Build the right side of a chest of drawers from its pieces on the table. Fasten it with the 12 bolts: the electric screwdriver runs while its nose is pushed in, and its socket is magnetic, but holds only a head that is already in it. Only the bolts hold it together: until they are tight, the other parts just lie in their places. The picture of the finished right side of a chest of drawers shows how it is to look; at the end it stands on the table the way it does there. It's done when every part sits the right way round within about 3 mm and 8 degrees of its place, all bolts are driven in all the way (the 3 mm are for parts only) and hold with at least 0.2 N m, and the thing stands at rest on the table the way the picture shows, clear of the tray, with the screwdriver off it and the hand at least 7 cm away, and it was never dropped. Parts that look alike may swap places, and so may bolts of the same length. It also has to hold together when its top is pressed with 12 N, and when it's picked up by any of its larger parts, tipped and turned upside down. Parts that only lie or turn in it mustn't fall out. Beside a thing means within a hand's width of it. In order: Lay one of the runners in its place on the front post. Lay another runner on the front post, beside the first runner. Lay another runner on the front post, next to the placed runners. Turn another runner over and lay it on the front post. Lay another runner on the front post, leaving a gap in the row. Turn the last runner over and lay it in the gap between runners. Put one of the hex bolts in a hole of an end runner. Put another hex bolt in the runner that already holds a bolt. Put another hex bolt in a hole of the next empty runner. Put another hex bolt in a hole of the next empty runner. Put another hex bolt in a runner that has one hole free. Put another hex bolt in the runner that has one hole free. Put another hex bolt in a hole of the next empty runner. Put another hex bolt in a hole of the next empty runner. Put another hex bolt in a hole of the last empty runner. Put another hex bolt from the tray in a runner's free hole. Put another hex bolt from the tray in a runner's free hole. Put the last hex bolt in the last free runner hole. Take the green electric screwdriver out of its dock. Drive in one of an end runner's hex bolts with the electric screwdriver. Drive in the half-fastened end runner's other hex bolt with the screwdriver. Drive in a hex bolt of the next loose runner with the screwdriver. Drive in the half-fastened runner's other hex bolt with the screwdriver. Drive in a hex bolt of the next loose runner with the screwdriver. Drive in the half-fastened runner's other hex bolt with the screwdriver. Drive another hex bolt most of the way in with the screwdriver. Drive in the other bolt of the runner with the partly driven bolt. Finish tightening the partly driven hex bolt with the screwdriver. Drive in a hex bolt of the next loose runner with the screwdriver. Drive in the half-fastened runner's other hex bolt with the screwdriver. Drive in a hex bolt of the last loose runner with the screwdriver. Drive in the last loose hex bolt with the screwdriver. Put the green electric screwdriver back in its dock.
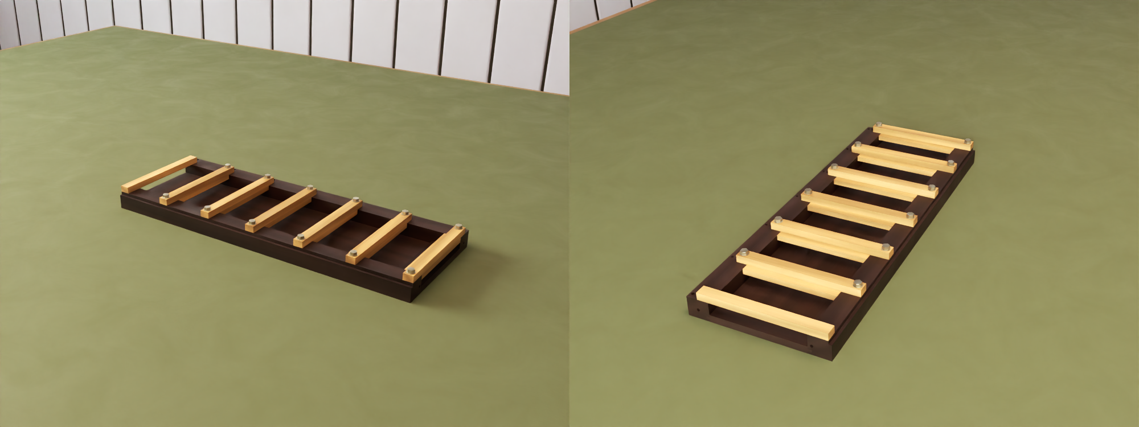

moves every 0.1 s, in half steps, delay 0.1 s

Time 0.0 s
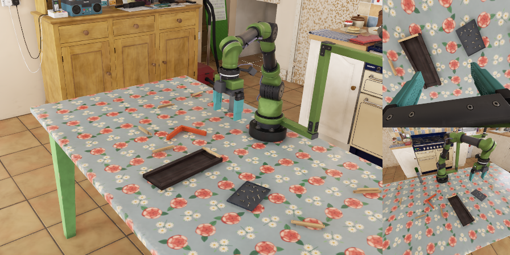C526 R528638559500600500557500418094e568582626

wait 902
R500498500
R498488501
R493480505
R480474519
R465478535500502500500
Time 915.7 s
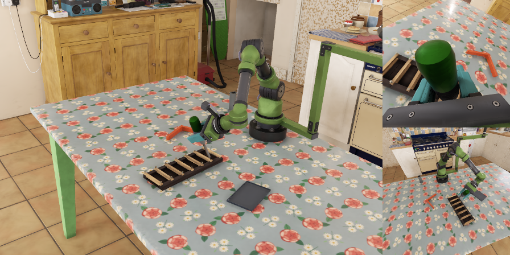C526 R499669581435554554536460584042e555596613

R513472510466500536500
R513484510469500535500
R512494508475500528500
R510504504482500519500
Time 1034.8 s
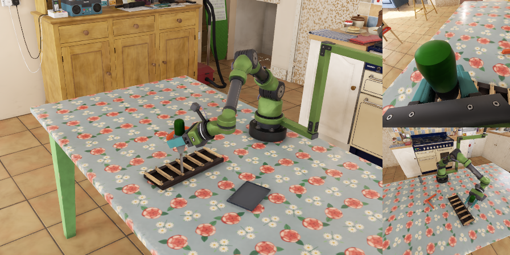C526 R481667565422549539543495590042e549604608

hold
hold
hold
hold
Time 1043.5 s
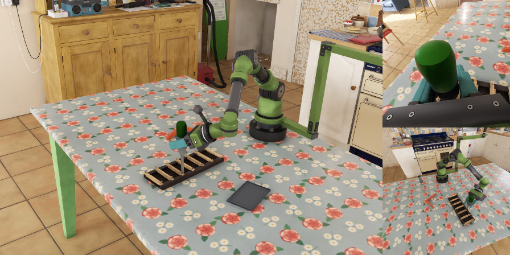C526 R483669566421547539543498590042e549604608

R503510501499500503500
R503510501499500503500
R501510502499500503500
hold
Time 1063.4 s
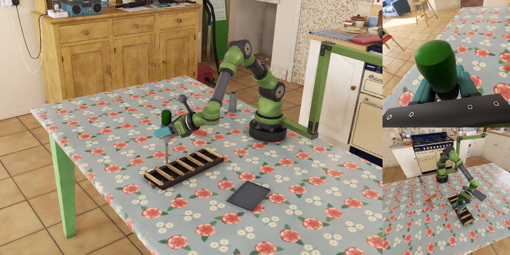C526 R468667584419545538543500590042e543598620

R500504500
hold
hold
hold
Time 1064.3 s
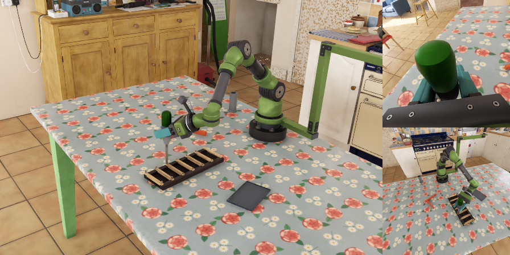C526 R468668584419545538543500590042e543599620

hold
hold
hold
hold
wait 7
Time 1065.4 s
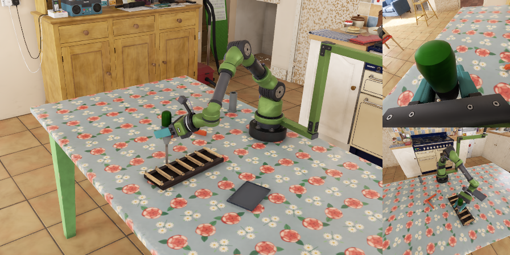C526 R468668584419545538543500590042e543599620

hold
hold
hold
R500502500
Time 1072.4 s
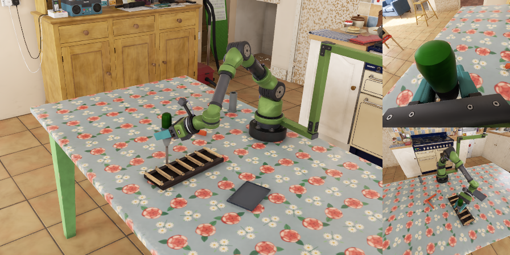C526 R468669583419545538543500590042e543600619

R502492490510500502500
R505494481517500504500
R506498473524500505500e504532459
R506500469529500507500
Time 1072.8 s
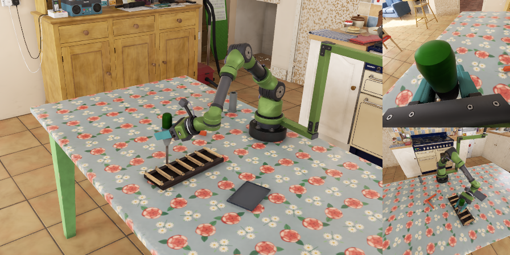C526 R469668581419541541543494590042e544602616

R508502468531500506500
R507502466533500506500
R507504466533500506500
R508504468529500507500
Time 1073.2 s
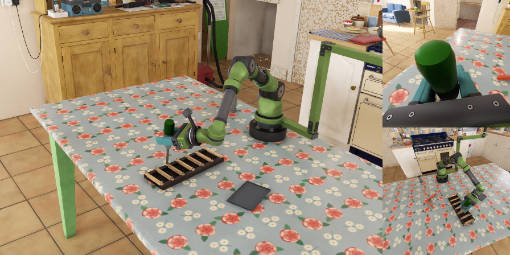C526 R471668574417526549544476587042e547611604

R506504473524500505500
R504502479517500504500
R503496486510500502500
R501486491502498499500
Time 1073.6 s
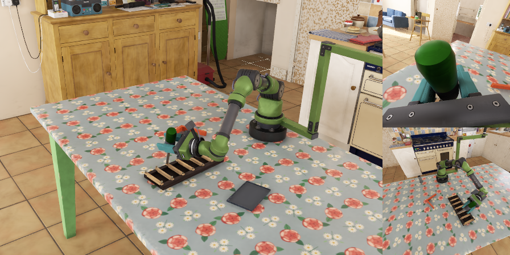C526 R472669568416513553545462581042e550620596

R499476492492500497500
R500466480477500492500
R501466471465500489500
R500478465457502486500
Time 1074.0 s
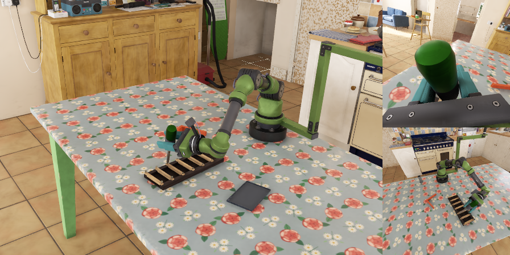C526 R472665565416518552544466583042e551618597

R502490464457502486500e482488519
R502500469464500487500
R500508478472500490500
R500510485481500495500
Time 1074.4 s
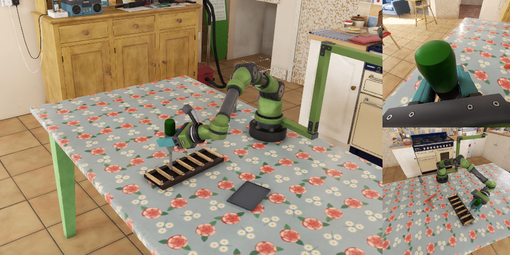C526 R473662558420541544543487589042e548615601

R501510491488500497500
R500508496
R499506498497500499500
hold
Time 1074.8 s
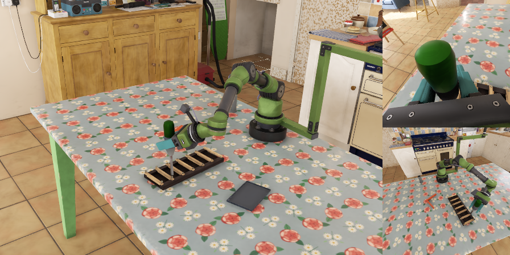C526 R472665556422548540543495590042e546615602

hold
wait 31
R501500502
R499504503
R497504503
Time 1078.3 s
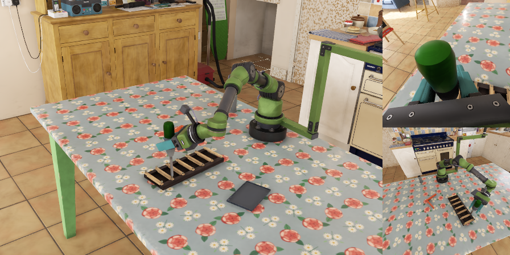C526 R472666556422548539543495590042e546615602

R499504503
R499502503
R501504502
hold
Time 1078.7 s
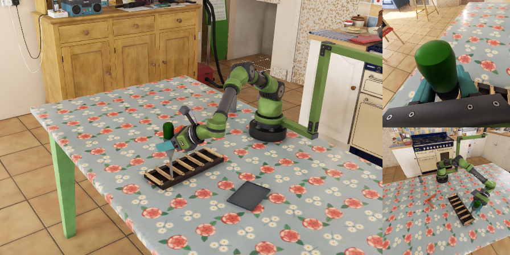C526 R472667557422548539543495590042e546615602

hold
hold
R500502500
hold
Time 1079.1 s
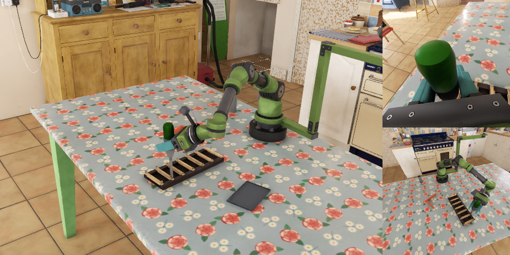C526 R472667557422548539543495590042e546615602

hold
hold
hold
hold
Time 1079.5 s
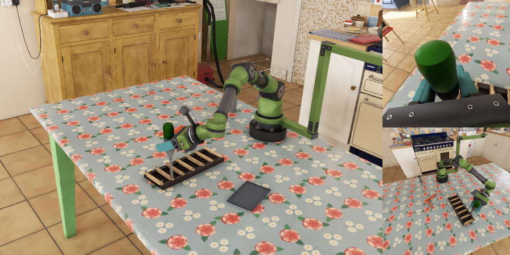C526 R472667557422548539543495590042e546615602

hold
hold
hold
hold
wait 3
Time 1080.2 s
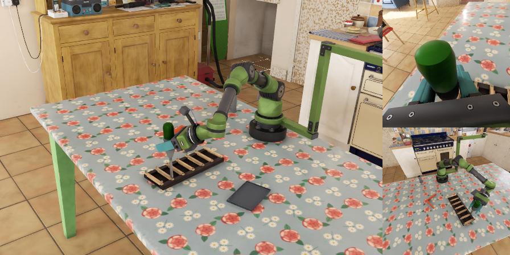C526 R472667557422548539543495590042e546615602

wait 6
R500500500
R500496500
R500494500
hold
R500496500
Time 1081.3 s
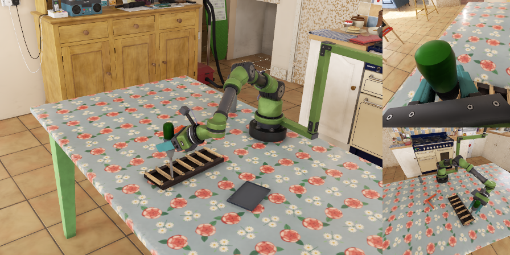C526 R472667557422548540543495590042e546615602

R500498500
R500500500
R500500500
hold
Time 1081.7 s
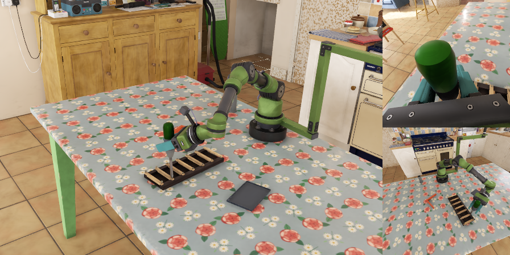C526 R472667557422548539543495590042e546615602

hold
hold
hold
hold
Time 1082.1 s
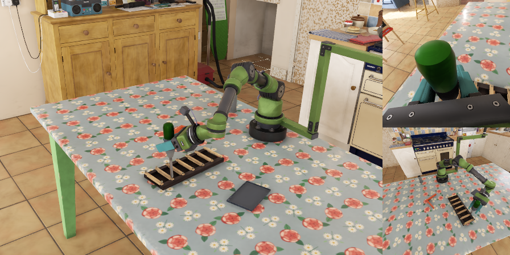C526 R472667557422548539543495590042e546615602

hold
hold
hold
hold
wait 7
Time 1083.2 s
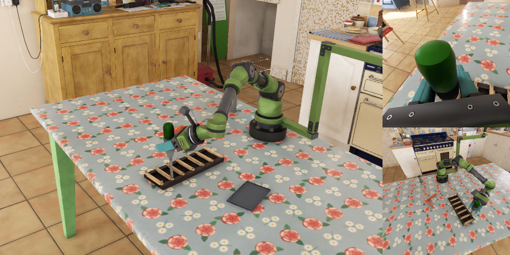C526 R472667557422548539543495590042e546615602

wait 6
R503500501
hold
R503500501
R503506501
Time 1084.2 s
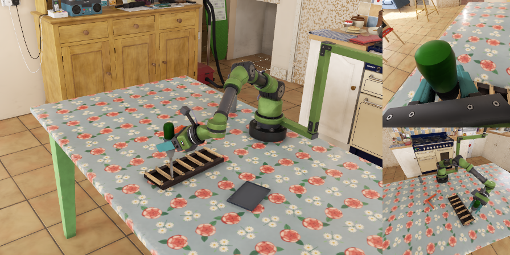C526 R472667557422548539543495590042e546614603

R501510502
hold
hold
R503508501
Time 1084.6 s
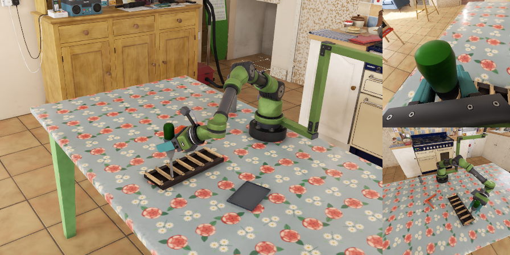C526 R472667557422548539543496590042e546614603

hold
R500508500
R502510499
hold
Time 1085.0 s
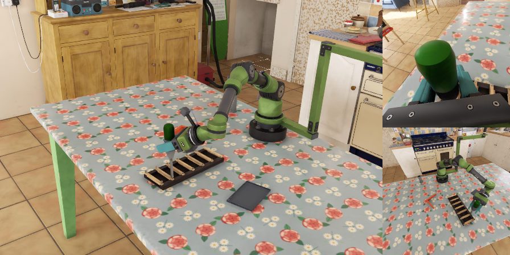C526 R472668557422548539542495590042e546615603

R503508501
R501508502
hold
hold
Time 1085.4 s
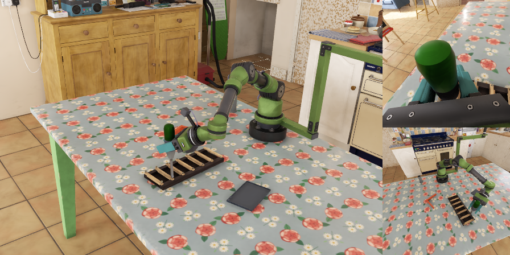C526 R473668557422548539542495590042e546615602

hold
hold
hold
hold
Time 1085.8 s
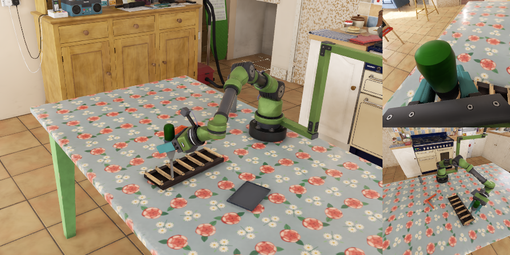C526 R473668557422548539542495590042e546615602

hold
hold
hold
hold
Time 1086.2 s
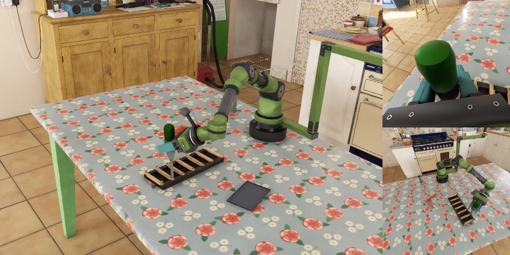C526 R473668557422548539542495590042e546615602

hold
hold
hold
hold
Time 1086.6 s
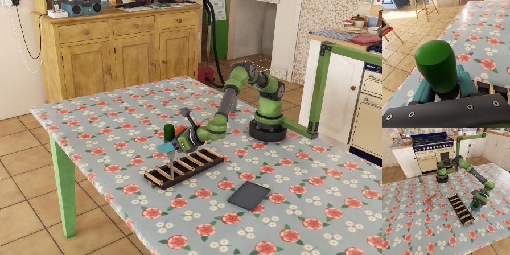C526 R473668557422548539542495590042e546615602

hold
hold
hold
hold
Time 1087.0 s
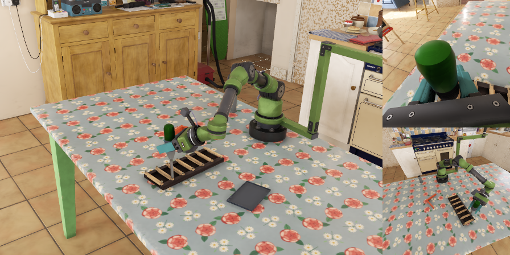C526 R473668557422548539542495590042e546615602

hold
hold
hold
hold
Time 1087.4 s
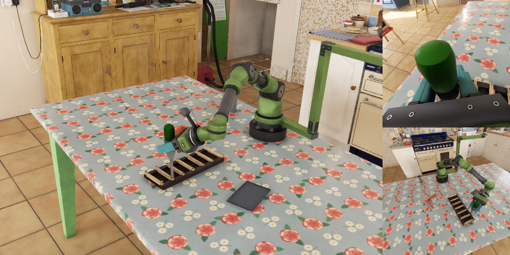C526 R473668557422548539542495590042e546615602

hold
hold
hold
hold
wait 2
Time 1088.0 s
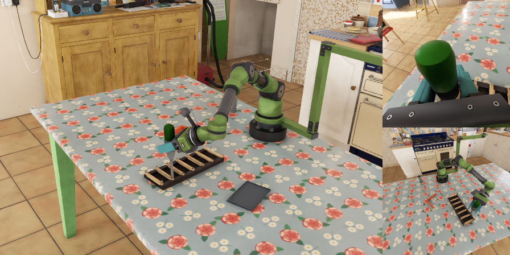C526 R473668557422548539542495590042e546615602

hold
hold
hold
hold
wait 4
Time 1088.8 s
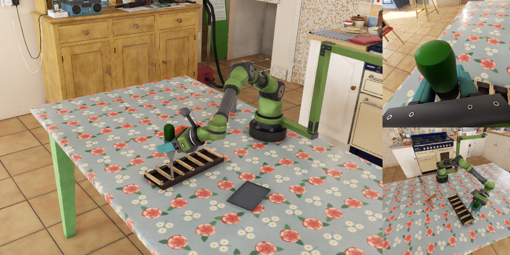C526 R473668557422548539542495590042e546615602

hold
hold
hold
hold
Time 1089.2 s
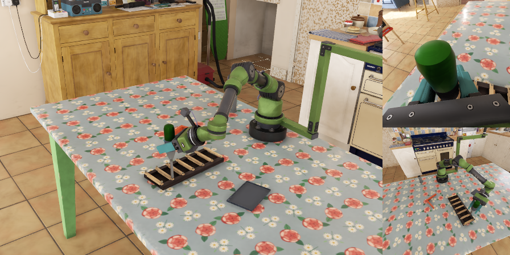C526 R473668557422548539542495590042e546615602

hold
hold
hold
R500506500
R500508500
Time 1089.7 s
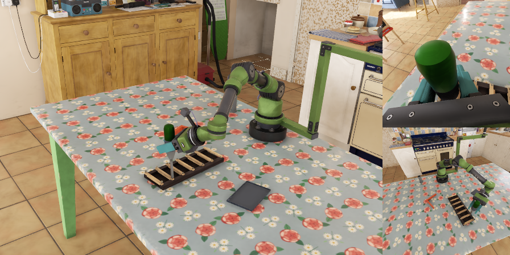C526 R473668557422548539542495590042e546615602

R500510500
R500510500
R502510499
R503510501499500503500
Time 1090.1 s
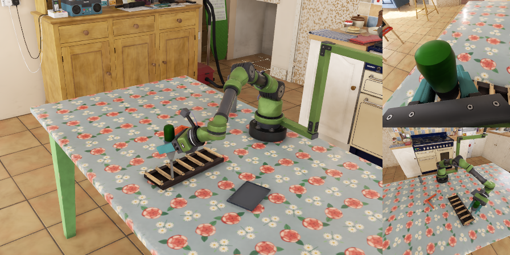C526 R473669557422548539542495590042e546615602

R503510501
R503510501
R503510501
R503510501499500503500
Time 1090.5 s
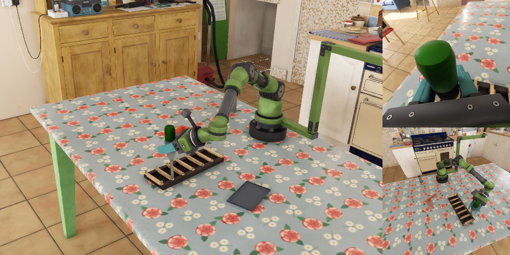C526 R473669557421547539542496590042e546615602

R503510501
R503510501
R503512503499502503500
hold
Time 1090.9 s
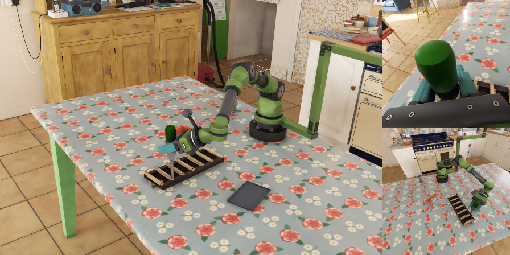C526 R473669557421547539542497590042e546614602

R503510501498500501500
R503510501498500501500
R503510501499500503500
hold
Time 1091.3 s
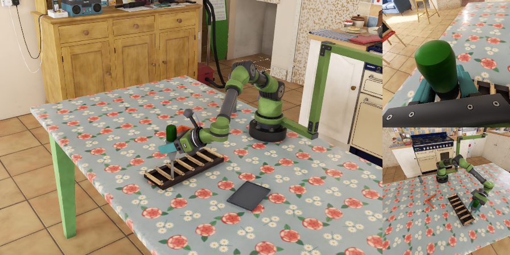C526 R474669558420546539543499590042e546614603

R501510502
hold
R501510502
hold
